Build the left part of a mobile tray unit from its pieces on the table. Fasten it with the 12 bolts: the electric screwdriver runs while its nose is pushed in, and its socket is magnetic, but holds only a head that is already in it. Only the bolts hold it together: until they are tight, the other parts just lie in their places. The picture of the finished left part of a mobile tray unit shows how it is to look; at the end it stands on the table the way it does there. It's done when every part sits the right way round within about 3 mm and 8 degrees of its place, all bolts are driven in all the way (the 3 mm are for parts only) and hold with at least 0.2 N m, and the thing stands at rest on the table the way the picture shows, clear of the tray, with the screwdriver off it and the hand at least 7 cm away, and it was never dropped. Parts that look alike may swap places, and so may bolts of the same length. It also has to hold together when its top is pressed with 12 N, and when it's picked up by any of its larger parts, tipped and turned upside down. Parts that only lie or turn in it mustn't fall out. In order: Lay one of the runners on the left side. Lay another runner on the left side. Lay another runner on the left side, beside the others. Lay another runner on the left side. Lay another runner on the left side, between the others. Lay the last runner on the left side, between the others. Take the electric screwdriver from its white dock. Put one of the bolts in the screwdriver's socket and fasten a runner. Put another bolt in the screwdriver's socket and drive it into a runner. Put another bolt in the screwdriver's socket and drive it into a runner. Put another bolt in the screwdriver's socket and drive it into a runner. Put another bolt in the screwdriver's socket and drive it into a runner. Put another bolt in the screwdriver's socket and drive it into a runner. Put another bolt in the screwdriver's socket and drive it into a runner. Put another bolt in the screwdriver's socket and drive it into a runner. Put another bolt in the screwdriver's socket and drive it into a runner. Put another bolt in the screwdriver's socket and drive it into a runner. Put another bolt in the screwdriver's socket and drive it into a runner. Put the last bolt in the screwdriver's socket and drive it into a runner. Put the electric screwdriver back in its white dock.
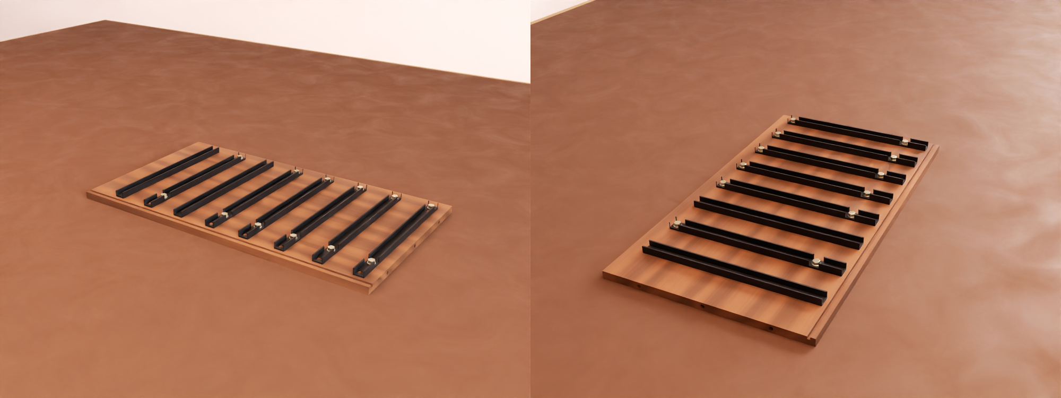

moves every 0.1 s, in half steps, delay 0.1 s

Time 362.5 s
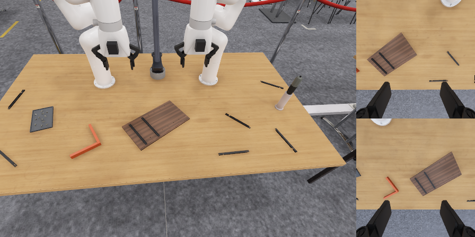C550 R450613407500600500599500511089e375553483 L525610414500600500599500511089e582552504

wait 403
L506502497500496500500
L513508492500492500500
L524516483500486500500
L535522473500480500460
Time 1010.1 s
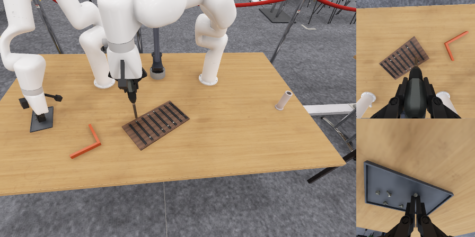C550 R342685396482597481572500431002e363557480 L464615380501600501400501492029e540566452

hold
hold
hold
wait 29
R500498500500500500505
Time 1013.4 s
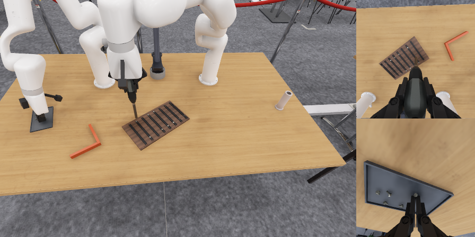C550 R342685396482597481572500431002e363557480 L464615380501600501400501492029e540566452

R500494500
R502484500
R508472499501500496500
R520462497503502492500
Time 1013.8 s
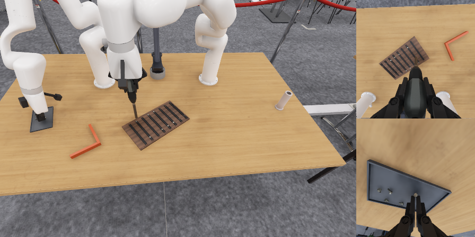C550 R343682396483597482572499431002e366556482 L464615380501600501400502492029e540566452

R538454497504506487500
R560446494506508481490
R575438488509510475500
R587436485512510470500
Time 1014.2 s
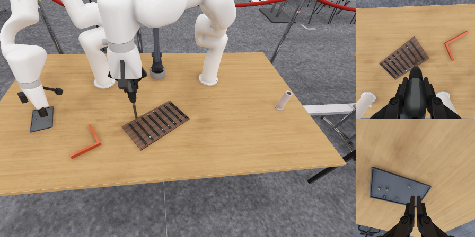C550 R355671395495599486568493427004e365558494 L464614380501600501400501492029e540566452

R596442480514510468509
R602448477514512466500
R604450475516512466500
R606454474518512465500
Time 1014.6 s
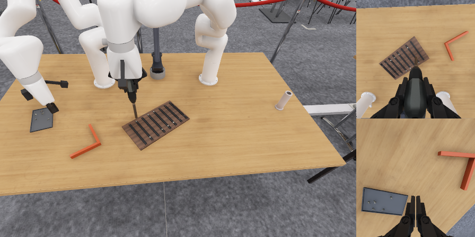C550 R375659391517598495559486421003e360562493 L464615380501600501400502492029e540566452

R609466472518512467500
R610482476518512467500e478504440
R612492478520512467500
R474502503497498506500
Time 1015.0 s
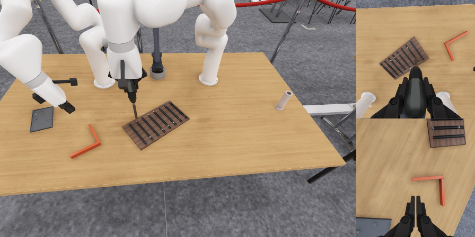C550 R398654386540592505548484414003e356562481 L464615380501600501400501492029e540566452

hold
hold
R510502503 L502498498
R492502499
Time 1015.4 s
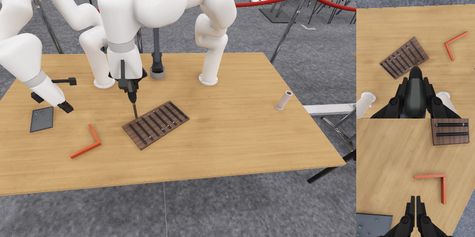C550 R390655387531595502553484416003e357562486 L464615380501600501400501492029e540566452

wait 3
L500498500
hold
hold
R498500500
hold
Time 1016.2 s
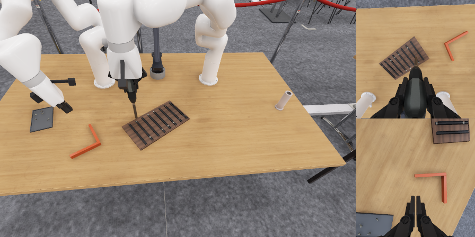C550 R390655387531595502553484416003e357562486 L464614380501600501400501492029e540566452

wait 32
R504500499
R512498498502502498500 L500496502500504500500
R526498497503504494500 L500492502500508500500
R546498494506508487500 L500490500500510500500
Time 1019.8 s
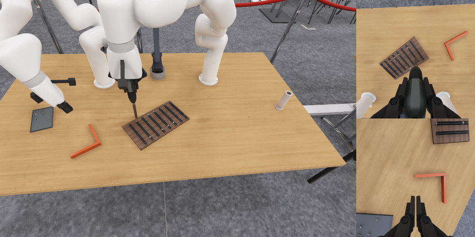C550 R391654387532595502552484416003e357562485 L464614380501600501400502494029e540566452

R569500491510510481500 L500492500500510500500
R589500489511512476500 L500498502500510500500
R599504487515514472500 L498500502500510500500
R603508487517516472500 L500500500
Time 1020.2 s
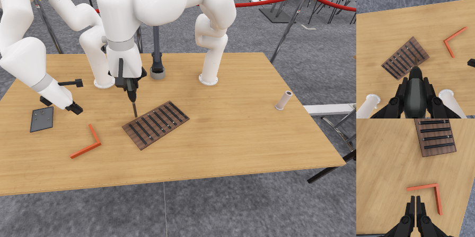C550 R407654385546589506543484411003e355562477 L464613381501600501400501501029e540566452

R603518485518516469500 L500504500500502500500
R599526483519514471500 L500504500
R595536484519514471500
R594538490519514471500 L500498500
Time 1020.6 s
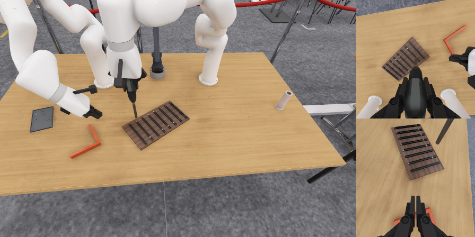C550 R428659381564576512530489405003e352568460 L464614381501600500400501503029e540566452

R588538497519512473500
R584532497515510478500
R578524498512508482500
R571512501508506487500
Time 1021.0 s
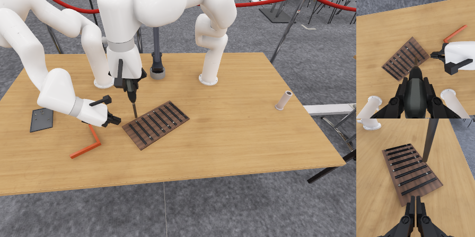C550 R446666380577562515521498402003e348578446 L464614381501600500400501503029e540566452

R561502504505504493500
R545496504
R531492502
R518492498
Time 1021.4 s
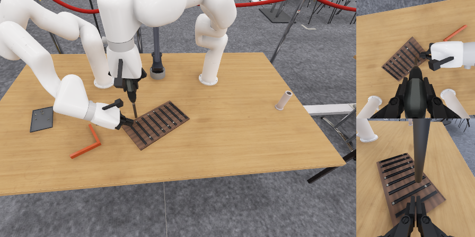C550 R458666381580558516519500402003e350581440 L464614381501600500400501503029e540566452

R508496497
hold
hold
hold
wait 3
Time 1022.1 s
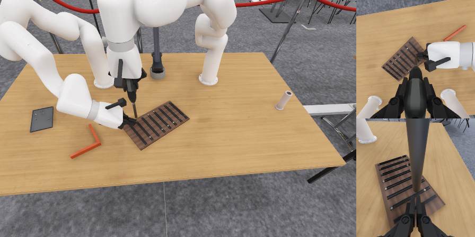C550 R459666380580558516519500402003e350581440 L464614381501600500400501503029e540566452

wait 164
R497496506498500500500
R490490513494498503500
R477482527491498507500
R463474541485496512508
R451468555482494516500
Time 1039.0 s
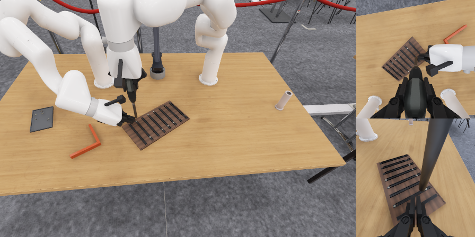C550 R456663384578561513520496402003e349575449 L464614381501600500400501503029e540566452

R440462566478492521500
R434464571479490523500
R424466572479490525500
R416466567479488525500
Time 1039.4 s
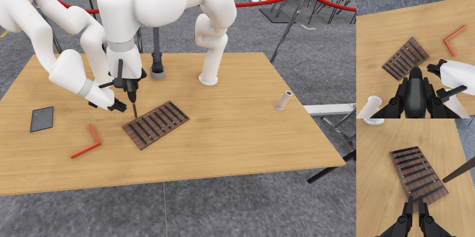C550 R443655398567574506527484405011e349567479 L464614381501600500400501503029e540566452

R413468561481488525500
R410470554481488525500
R409476548481486527500
R402482539483486526500
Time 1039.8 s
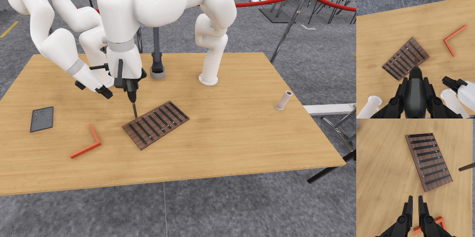C550 R425649411552585498538475411011e351576510 L464614381501600500400501503029e540566452

R397492531485486526500
R389500518485486528500
R388512506486484530500
R390522492486484530500
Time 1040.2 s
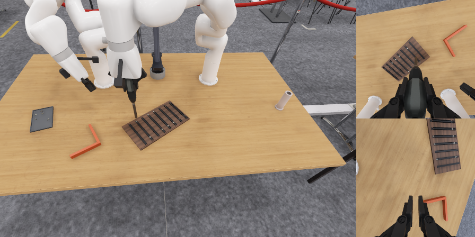C550 R403648416535593491551473418011e358585527 L464614381501600500400501503029e540566452

R395530481485484528500
R396536475486486530500
R397538471488486530500e512474486
R403542464488486532500
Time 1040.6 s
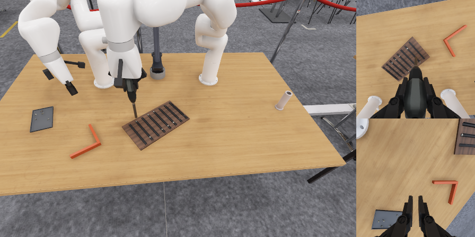C550 R381655413517597485565477427011e363581527 L464614381501600500400501503029e540566452

R406546458488486532500
R410550457490484532500
R408552455490486532500e497444426
R420552458489486528500
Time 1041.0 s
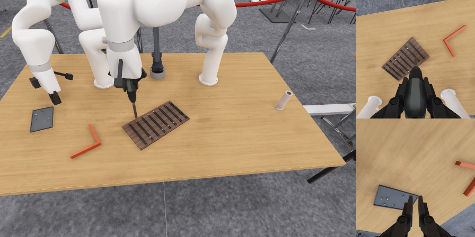C550 R361665404498598479577488437011e362569514 L464614381501600500400501503029e540566452

R430550460491488525500
R448550468495492521500
R465546478496496515500
R478538487
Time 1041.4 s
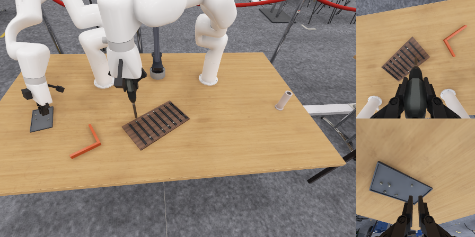C550 R349676397484595475582499443011e361561495 L464614381501600500400501503029e540566452

R489528493497498504500
R496520497
R500512498
R498506498
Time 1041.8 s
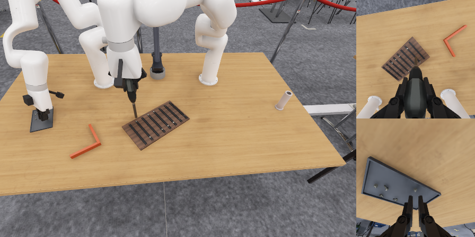C550 R346682396481594473583500444011e359561490 L464614381501600500400501503029e540566452

hold
R500500500
hold
hold
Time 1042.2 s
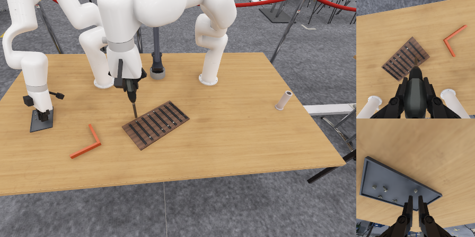C550 R347682396482594473583500444011e359561490 L464614381501600500400501503029e540566452

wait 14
R498504500500504500500
R498508498500508500500
R498510500500506500500
R500510500
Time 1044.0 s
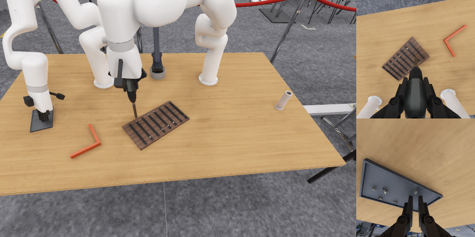C550 R346683396481594473581500441011e358562489 L464614381501600500400501503029e540566452

R500508500
R502504498
R500504500
R500504500
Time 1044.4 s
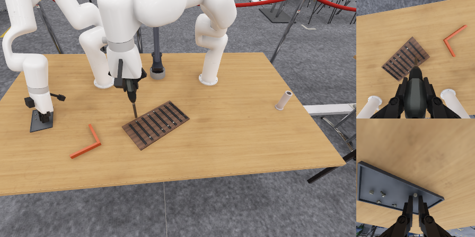C550 R346685396481594474581500441011e357562488 L464614381501600500400501503029e540566452

hold
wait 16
R498500500
R498498500
R496498501
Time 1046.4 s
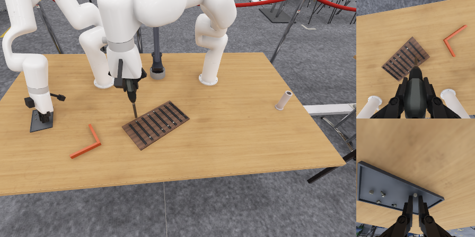C550 R346685396481595474581500441011e357562488 L464614381501600500400501503029e540566452

R498498498
R498500500
hold
R500502502
hold
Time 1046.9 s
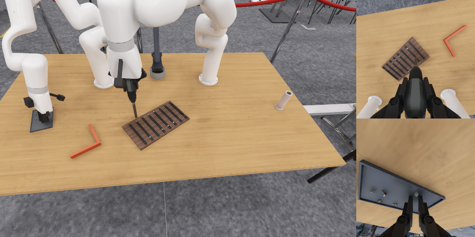C550 R346685396481594473580500441011e357562488 L464614381501600500400501503029e540566452

hold
R502502500
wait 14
R500500500
hold
R500498498
R502498498
hold
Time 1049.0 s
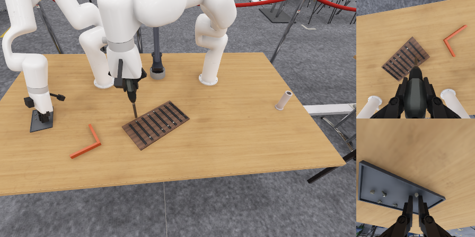C550 R346685396481594473581500441011e357562488 L464614381501600500400501503029e540566452

R502500500
R502502500
hold
hold
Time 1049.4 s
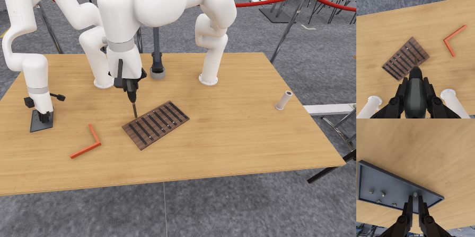C550 R346685396481594473581500441011e357562488 L464614381501600500400501503029e540566452

R498500500
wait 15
R500502500
hold
R500504500
hold
hold
hold
hold
hold
hold
hold
hold
hold
hold
hold
hold
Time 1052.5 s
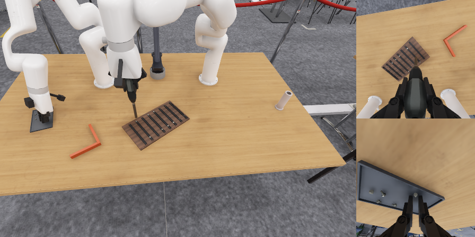C550 R346685396481594474581500441011e357562488 L464614381501600500400501503029e540566452

hold
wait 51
R500504500500502500495
R500504500500502500495
R500504500500500500495
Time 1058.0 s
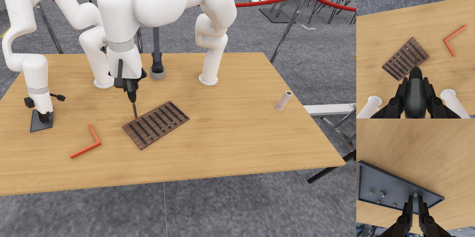C550 R346685396480595474580500440010e357562488 L464614381501600500400501503029e540566452

R500504500500500500492
R498500502
hold
R500504500
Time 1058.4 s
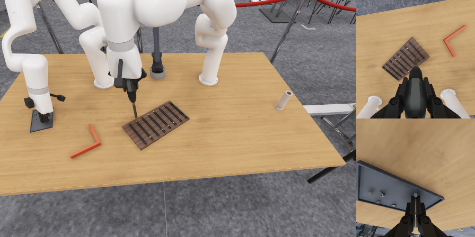C550 R346685396480595474580500440002e357562488 L464614381501600500400501503029e540566452

hold
hold
hold
hold
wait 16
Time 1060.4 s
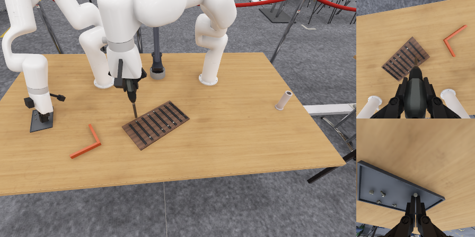C550 R346685396480595474580500440002e357562488 L464614381501600500400501503029e540566452

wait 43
R500502500
R500498500
R502488500500500498500
R508474497
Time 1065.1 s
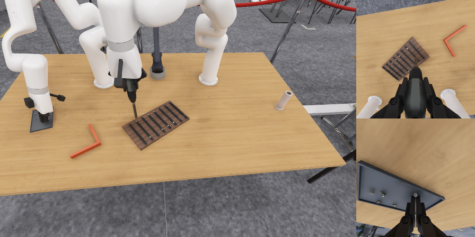C550 R346685396481595474580500440002e358562488 L464614381501600500400501503029e540566452

R516464496503502496500
R533454492505504489500
R549448490508506483500
R569446487511508476500
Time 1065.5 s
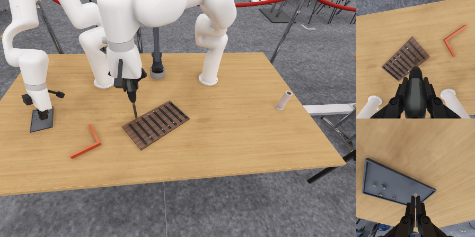C550 R351676394486596476579497438002e362561494 L464614381501600501400501503029e540566452

R585444485515510472500
R594444482516512468500e464526505
R600444479518512467500
R602448477520512467500
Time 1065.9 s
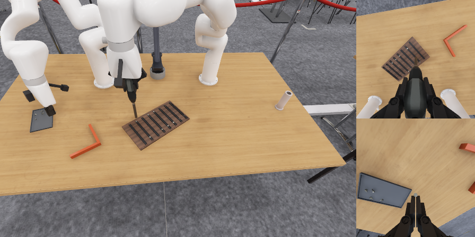C550 R369665391504599486572487432002e356565496 L464614381501600500400501503029e540566452

R604456477520512469500
R606464476522512467500
R608474476522512469500
R606486476523512471500e484504423
